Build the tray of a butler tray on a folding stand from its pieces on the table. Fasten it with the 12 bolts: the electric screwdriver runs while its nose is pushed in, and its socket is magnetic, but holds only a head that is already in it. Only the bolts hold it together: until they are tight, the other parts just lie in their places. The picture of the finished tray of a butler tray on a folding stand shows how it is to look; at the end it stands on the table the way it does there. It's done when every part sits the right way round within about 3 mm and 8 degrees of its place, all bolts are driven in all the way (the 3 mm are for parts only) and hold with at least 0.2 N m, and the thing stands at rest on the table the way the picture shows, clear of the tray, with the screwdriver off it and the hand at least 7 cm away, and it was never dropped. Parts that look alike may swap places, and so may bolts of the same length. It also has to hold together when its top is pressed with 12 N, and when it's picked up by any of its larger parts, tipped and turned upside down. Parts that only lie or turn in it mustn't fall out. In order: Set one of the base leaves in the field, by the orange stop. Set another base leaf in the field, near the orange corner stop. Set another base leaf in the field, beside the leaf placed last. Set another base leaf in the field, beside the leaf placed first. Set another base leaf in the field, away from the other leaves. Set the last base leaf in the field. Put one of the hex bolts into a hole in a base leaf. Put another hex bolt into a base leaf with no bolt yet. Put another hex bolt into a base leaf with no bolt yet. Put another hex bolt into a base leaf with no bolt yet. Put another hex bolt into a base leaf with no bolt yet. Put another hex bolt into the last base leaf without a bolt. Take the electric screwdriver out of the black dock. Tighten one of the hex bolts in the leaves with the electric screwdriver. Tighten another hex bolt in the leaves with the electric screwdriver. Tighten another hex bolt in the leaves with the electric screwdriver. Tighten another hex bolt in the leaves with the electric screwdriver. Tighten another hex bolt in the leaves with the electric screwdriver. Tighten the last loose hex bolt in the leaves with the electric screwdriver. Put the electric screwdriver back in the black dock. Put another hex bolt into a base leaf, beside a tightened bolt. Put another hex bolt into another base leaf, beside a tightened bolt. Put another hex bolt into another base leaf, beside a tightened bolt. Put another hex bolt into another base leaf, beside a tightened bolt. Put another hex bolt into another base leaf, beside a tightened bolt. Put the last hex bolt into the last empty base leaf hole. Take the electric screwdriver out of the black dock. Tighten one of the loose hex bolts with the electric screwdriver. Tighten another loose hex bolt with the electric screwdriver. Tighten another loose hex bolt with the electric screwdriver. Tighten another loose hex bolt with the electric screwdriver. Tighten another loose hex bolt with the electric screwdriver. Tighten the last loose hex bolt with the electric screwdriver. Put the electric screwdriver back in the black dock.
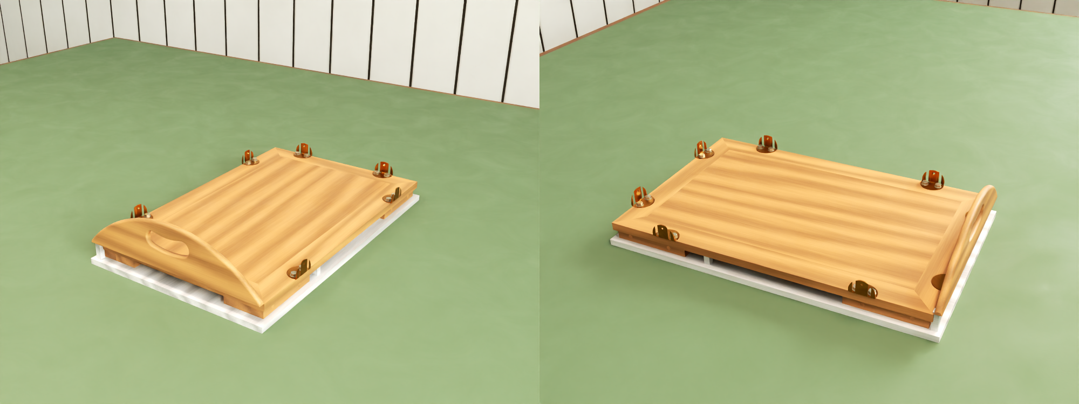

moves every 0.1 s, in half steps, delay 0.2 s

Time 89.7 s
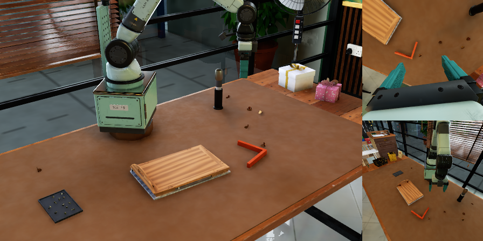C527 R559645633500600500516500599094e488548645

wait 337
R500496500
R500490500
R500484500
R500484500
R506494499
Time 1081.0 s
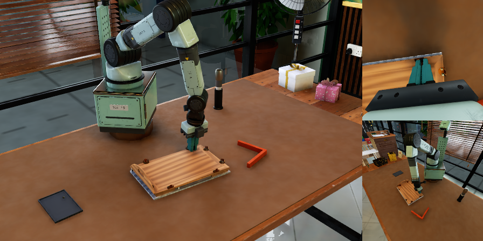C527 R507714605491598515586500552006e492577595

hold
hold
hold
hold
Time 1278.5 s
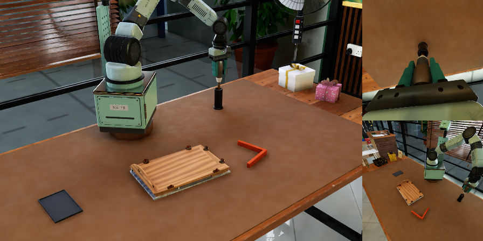C527 R543677715500600500414500448038e476572718

R497530500
R498530499
R498524499
R498520499
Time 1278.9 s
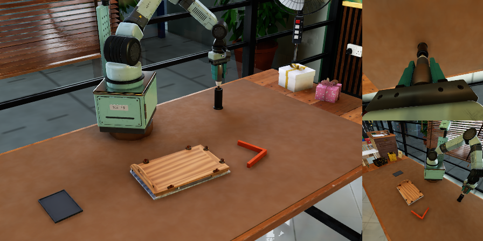C527 R543683715500600500414500448038e478575719

R500514500
R500510500
R500506500
R500504500
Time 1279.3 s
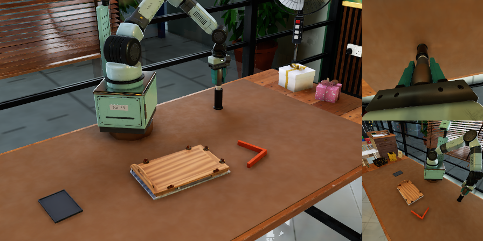C527 R542687715500600500414500448038e479577720

hold
hold
R499500502
hold
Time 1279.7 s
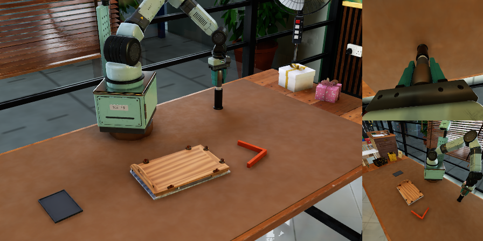C527 R543689715500600500414500448038e480578720

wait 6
R499502502502500501519
hold
hold
hold
hold
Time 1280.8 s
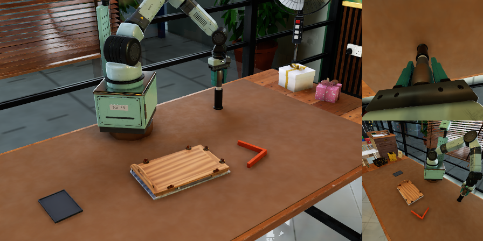C527 R542689715500600500414500448052e480578720

hold
hold
R501496498
R501492498
R500484500
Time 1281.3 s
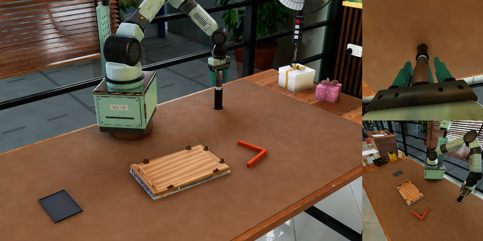C527 R542689715499600500414500448057e480578720

R500474500
R500458500
R500444500
R500430500
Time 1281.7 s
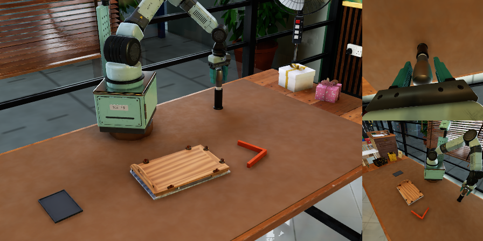C527 R543685715499600500414500449057e479576719

R501418498
R501414498
R502420501
R502432501
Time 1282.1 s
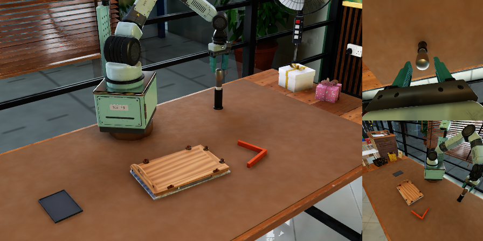C527 R543669715500600500414500448057e474569716

R500448500
R501466498
R500478500
hold
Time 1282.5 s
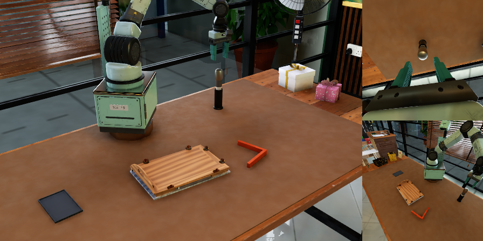C527 R543656715500600500414500449057e469563713

hold
R498500499
hold
R500500500
hold
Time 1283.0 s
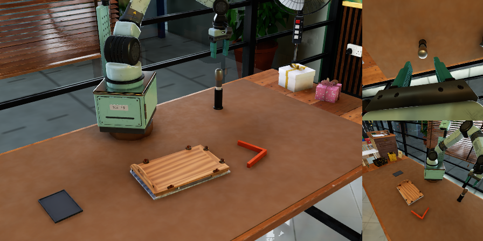C527 R543654715499600500414500448057e469561712

hold
hold
hold
hold
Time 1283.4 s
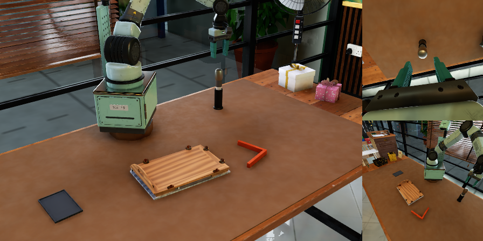C527 R543654715499600500414500448057e469561712

hold
hold
hold
hold
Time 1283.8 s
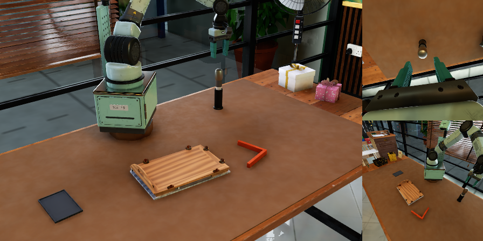C527 R543654715499600500414500448057e469561712

done
